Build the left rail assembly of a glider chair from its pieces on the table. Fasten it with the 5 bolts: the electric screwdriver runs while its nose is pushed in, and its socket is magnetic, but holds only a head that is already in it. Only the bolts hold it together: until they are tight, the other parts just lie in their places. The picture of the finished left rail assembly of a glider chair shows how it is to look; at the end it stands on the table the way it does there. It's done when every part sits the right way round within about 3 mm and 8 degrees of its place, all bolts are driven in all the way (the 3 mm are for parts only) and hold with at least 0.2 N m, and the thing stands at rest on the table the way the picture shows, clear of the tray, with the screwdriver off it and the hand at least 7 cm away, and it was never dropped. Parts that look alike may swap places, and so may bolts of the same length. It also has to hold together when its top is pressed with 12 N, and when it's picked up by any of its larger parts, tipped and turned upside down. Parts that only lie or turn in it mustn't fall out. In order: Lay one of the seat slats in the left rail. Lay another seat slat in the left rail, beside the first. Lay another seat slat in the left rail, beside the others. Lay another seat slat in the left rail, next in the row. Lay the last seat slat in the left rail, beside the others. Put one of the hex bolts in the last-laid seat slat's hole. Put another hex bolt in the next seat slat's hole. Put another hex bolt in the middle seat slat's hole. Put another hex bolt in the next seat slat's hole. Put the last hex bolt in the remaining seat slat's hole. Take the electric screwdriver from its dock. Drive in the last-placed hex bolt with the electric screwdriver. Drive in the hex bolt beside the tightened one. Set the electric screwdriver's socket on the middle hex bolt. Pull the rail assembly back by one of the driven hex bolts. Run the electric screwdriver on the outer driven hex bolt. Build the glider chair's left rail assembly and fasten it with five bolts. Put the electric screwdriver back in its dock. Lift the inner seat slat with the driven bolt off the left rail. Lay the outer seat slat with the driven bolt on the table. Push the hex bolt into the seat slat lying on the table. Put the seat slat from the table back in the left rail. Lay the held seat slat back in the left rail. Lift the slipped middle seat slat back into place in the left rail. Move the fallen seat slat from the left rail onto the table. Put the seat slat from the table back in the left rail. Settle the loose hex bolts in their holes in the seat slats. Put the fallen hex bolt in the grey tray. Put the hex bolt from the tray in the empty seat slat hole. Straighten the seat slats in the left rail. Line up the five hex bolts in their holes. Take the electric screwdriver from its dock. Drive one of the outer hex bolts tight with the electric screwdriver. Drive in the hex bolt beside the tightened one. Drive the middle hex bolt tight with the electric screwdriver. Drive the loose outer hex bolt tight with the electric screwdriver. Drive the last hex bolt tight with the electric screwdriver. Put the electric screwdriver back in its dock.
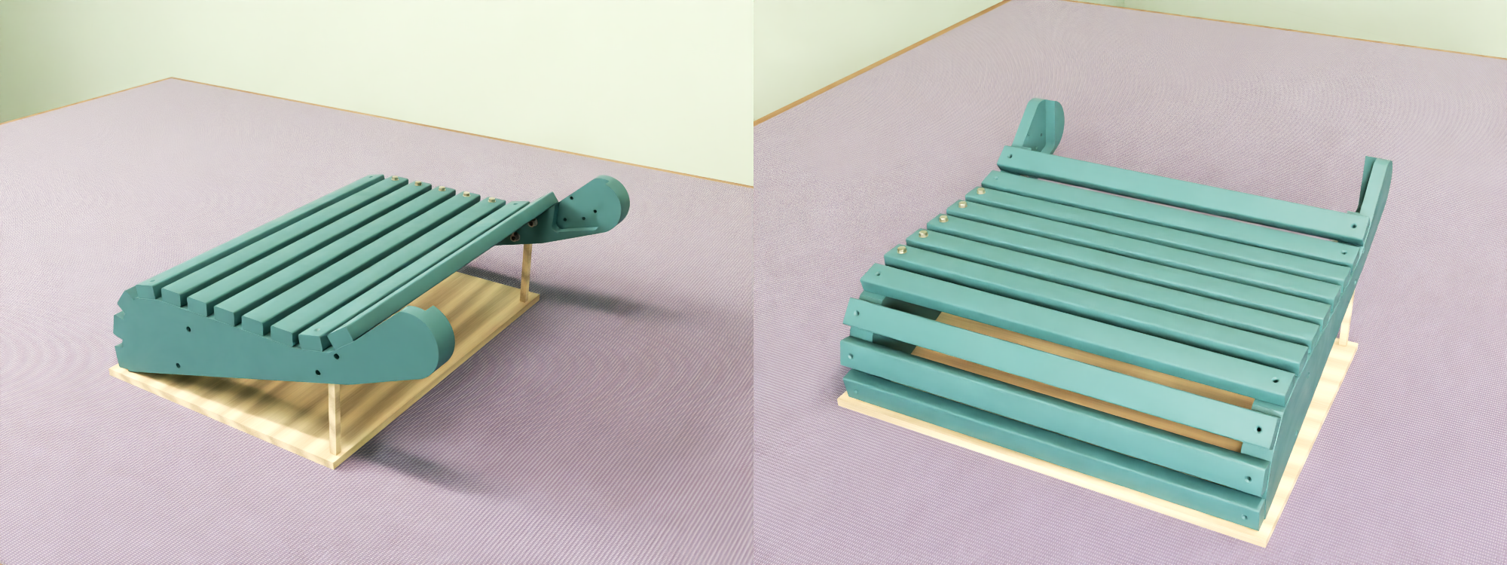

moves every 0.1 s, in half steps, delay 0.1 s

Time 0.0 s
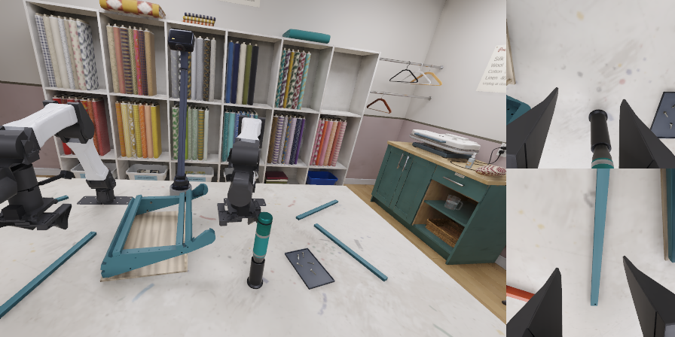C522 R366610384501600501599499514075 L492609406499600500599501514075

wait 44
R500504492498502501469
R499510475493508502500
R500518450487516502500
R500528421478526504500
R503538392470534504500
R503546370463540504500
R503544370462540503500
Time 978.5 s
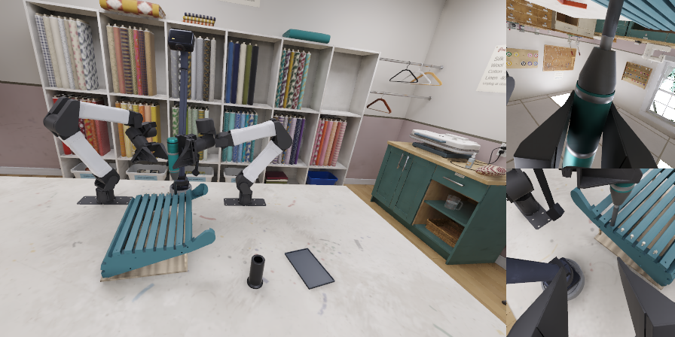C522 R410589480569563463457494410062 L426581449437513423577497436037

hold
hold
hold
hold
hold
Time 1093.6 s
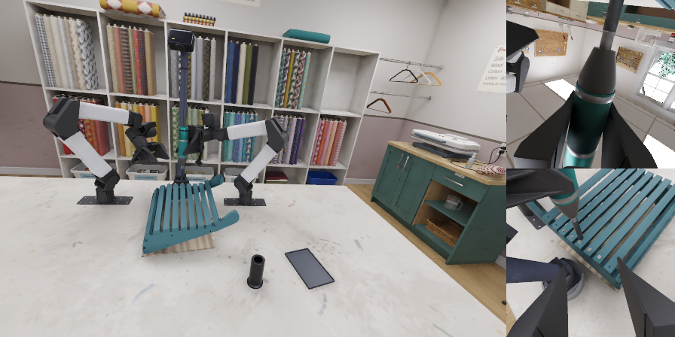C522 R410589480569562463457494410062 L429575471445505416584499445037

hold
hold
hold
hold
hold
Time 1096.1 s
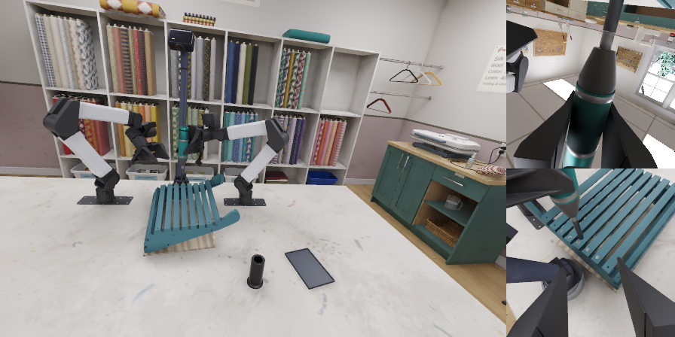C522 R410589480569562463457494410062 L429575471446505416584499446037

hold
hold
hold
hold
hold
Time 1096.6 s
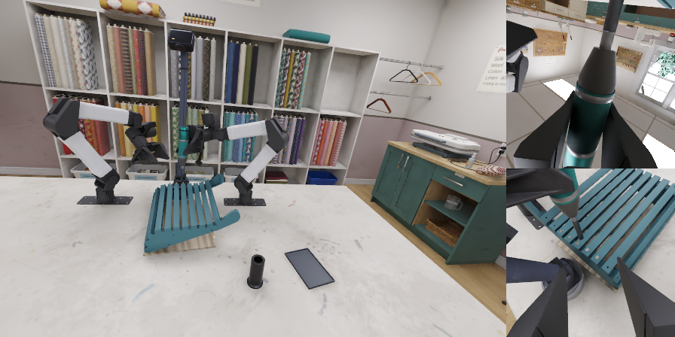C522 R410589480569562463457494410062 L429575471446505416584499446037

hold
hold
hold
hold
hold
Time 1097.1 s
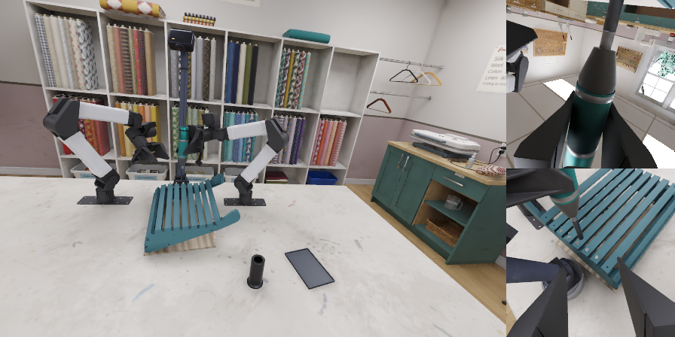C522 R410589480569562463457494410062 L429575471446505416584499446037

hold
hold
hold
hold
hold
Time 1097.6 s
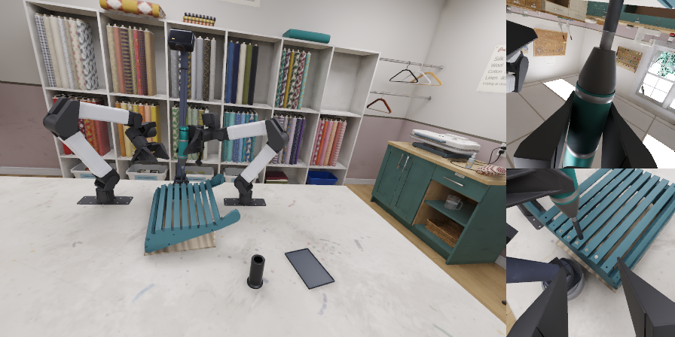C522 R410589480569562463457494410062 L429575471446505416584499446037

hold
hold
hold
hold
hold
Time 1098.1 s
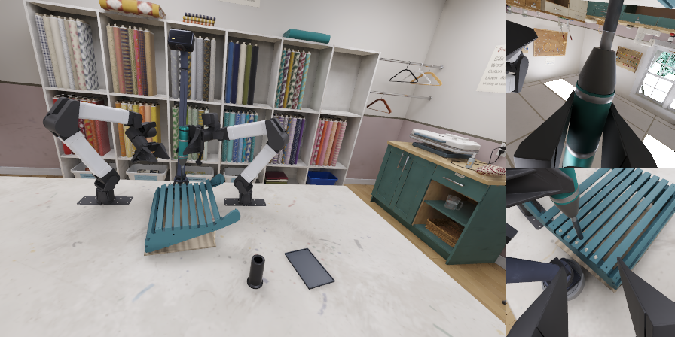C522 R410589480569562463457494410062 L429575471446505416584499446037

hold
hold
hold
hold
hold
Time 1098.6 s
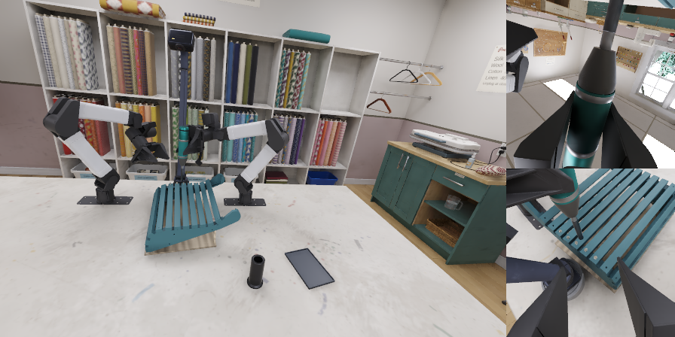C522 R410589480569562463457494410062 L429575471446505416584499446037

hold
hold
hold
hold
hold
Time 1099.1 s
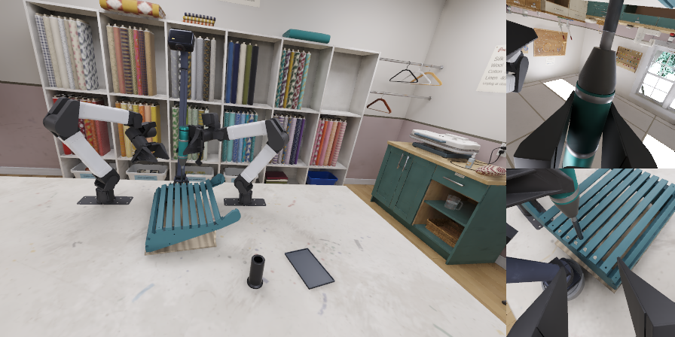C522 R410589480569562463457494410062 L429575471446505416584499446037

hold
hold
hold
hold
hold
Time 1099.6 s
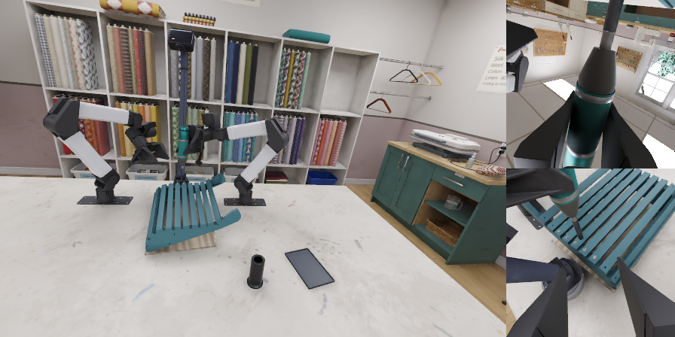C522 R410589480569562463457494410062 L429575471446505416584499446037

hold
hold
hold
hold
hold
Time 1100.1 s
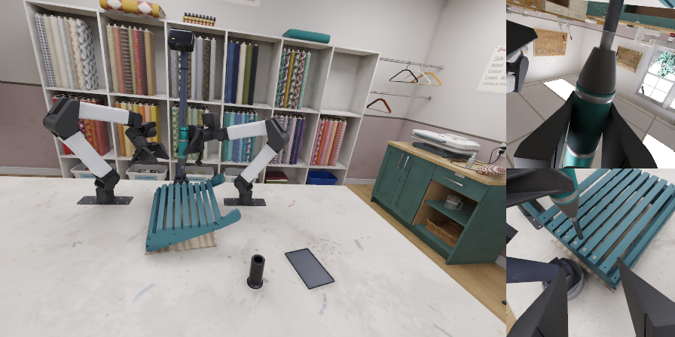C522 R410589480569562463457494410062 L429575471446505416584499446037

hold
hold
hold
hold
hold
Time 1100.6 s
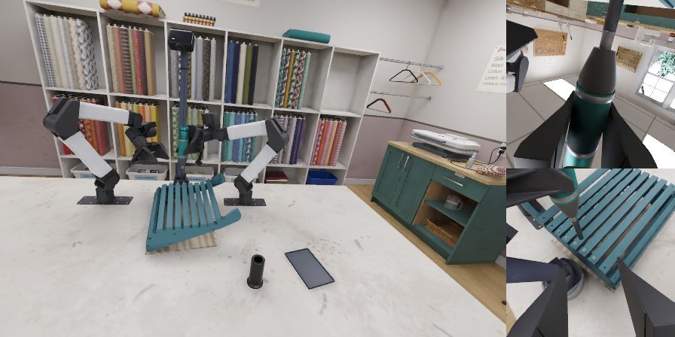C522 R410589480569562463457494410062 L429575471446505416584499446037

hold
hold
hold
hold
hold
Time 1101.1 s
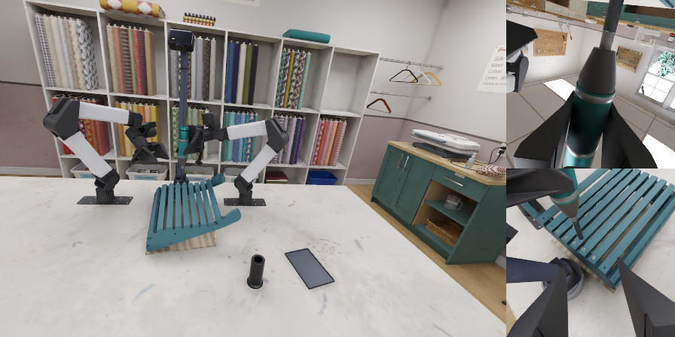C522 R410589480569562463457494410062 L429575471446505416584499445037

hold
hold
hold
hold
hold
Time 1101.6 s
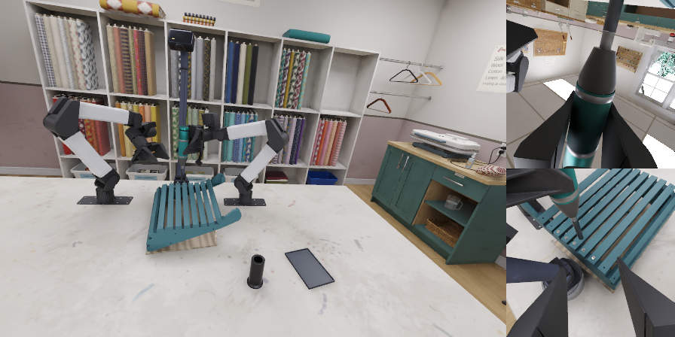C522 R410589480569562463457494410062 L429575471446505416584499445037

hold
hold
hold
hold
hold
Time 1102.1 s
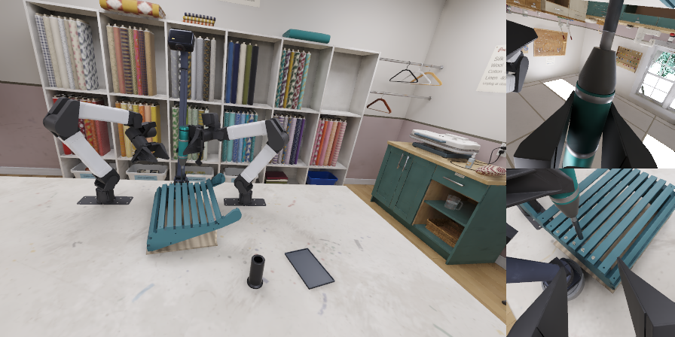C522 R410589480569562463457494410062 L429575471446505416584499445037

hold
hold
hold
hold
hold
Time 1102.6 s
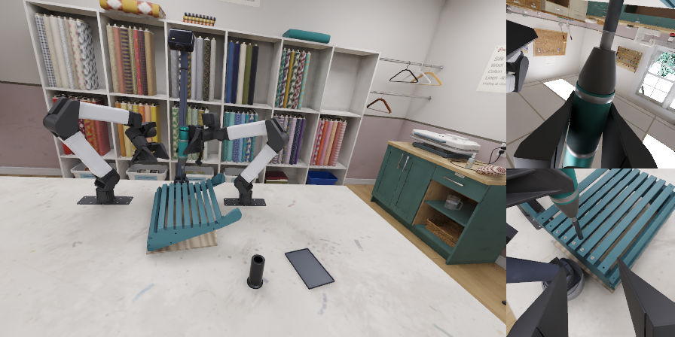C522 R410589480569562463457494410062 L429575471446505416584499445037

hold
hold
hold
hold
hold
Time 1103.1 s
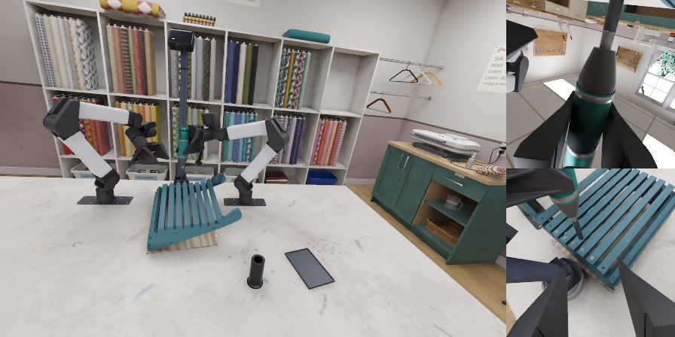C522 R410589480569562463457494410062 L429575471446505416584499445037

hold
hold
hold
R502494501501500498462 L503462497
R503490497507506498500 L506456495508496523500
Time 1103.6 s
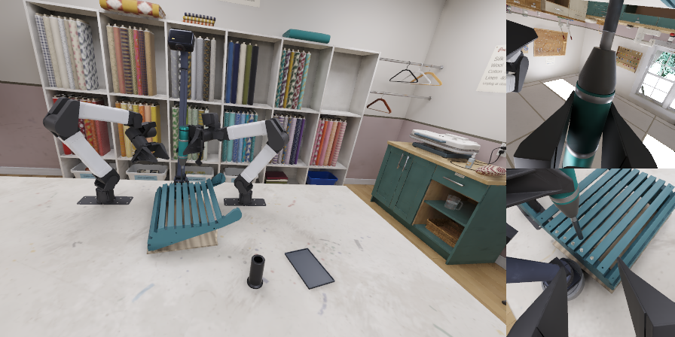C522 R410589480569562463457494410062 L429575471446505416584499445037

R502484492515512500500 L510450495510496528500
R506472487525522499500 L519438493513498533500
R509460482535530496500 L526424489515498540500
R510452480541536495500 L530410482518498545500
R509454476545540495500 L527404471516498544500
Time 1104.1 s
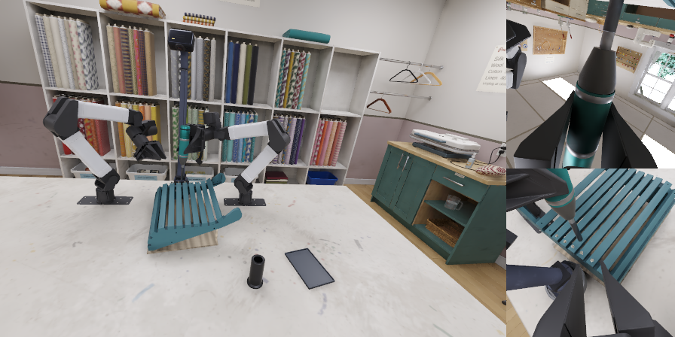C522 R411586479568563463452499412024 L430573471446504416584503446037

R508458473547542495500 L516404453
R507458471547544495500 L501406432510496530500
R505460468548544493500 L488404407505496524500
R505460470548544493500 L478406389499496516500
R502462471548546493500 L478408377496498513500
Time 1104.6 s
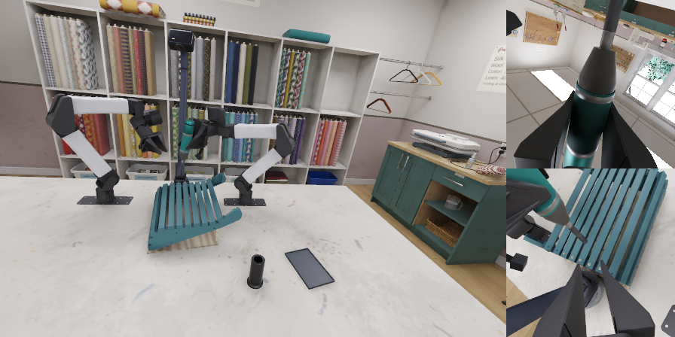C522 R413578474564568464435522427024 L434565462449502414586513450037

R502464473548546493500 L480412369491502508500
R501468475548546493500 L486412364490504507500
R501470475548546493500 L498406360486506506500
R501474475548546493500 L512396360483508508500
R502478478547548495500 L526388364481508509500
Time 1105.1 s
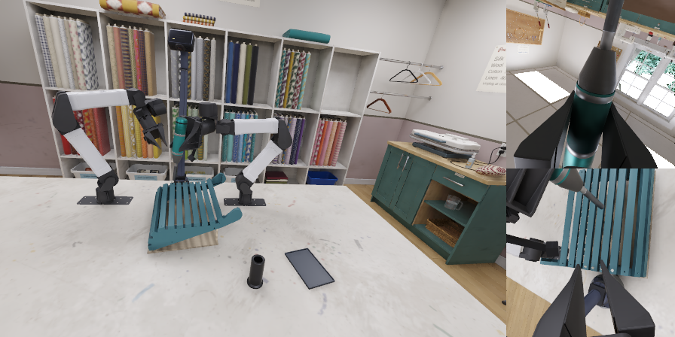C522 R415571469560573466423541452024 L434560438458503409591509458037

R505482483547548495500 L538382370477510508500
R506488487547548495500 L553380376475510507500
R509494490547548495500 L568378382473510507500
R508498494547548497500 L580378390472508504500
R511502497547550497500 L593380396468508503500
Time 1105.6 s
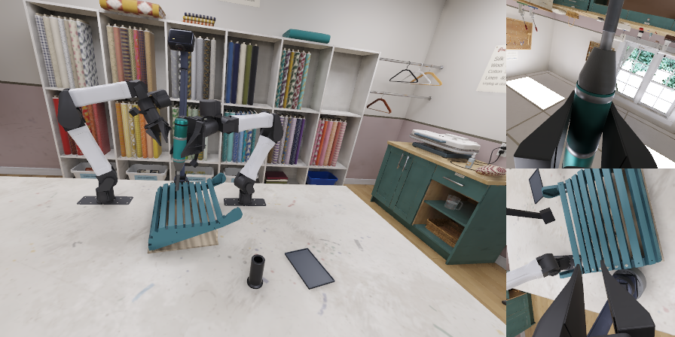C522 R417566465555577469417553483024 L444556413463505407593502463037

R515506500547550497500 L604380403466508501500
R518514503546552499500 L608382415465510498500
R519520506546552501500 L606384429466510496500
R521526506548554501500 L586384448465512498500
R524530509547554503500 L562384466465512498500
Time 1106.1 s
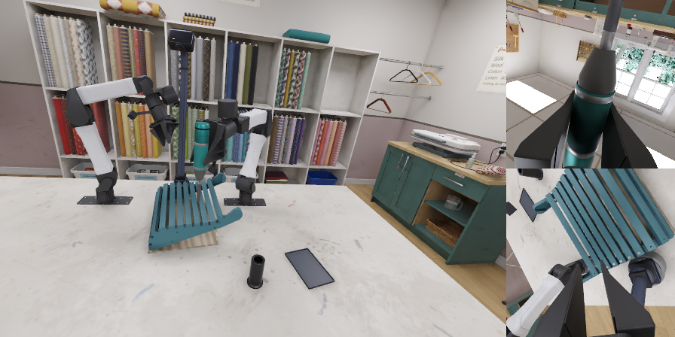C522 R420566464550582472419555517024 L465553394467506406594497467037

R526534512547554503500 L532386484465514500500
R528540517544554505500 L507392496
R533544522545556503500 L493400504
R538548528545556503500 L488406507467510505500
R543552529545558503500 L488408505
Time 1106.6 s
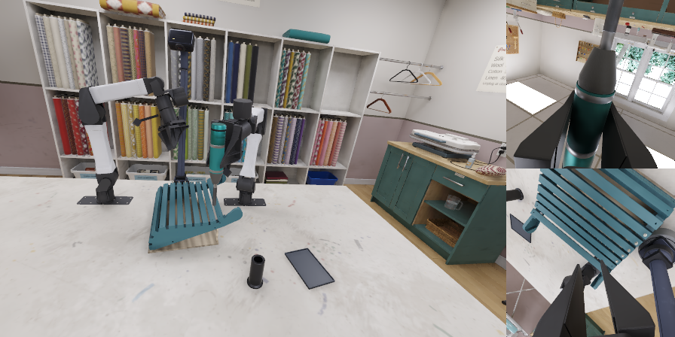C522 R425571464542588478427548549024 L474551390465506407593494464037

R547554533544558505500
R548558535544558505500
R548562537542560506500
R546568541541560508500
R546570543540560507500
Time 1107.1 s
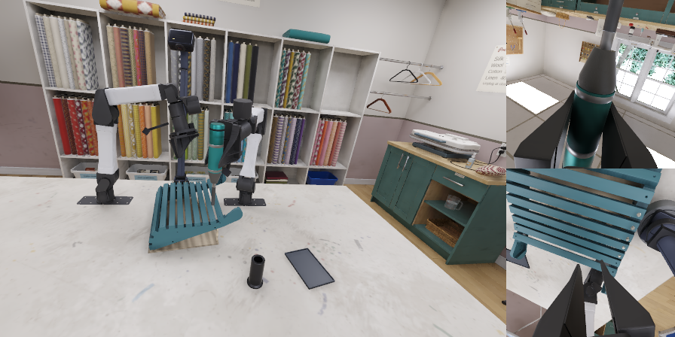C522 R431580468532593484443532576024 L473551390463506407593495463037

R543572544539562509500
R541574545537562509500
R538578549536564513500
R533580549533564514500
R528584552533564516500
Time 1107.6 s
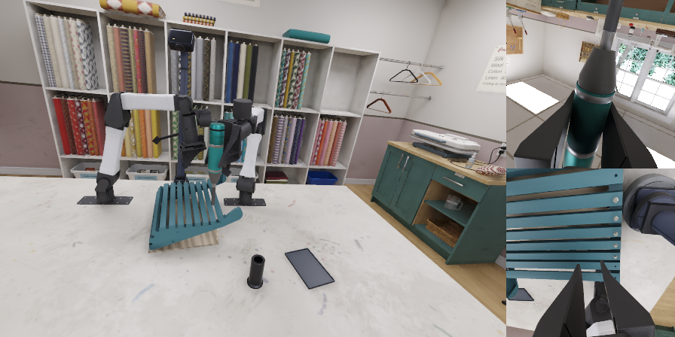C522 R436592473521597493467514593024 L473551390463506407593495463037

R525582551530562517500
R521570544525554516500
R515558536521544514500
R509544526516532511500
hold
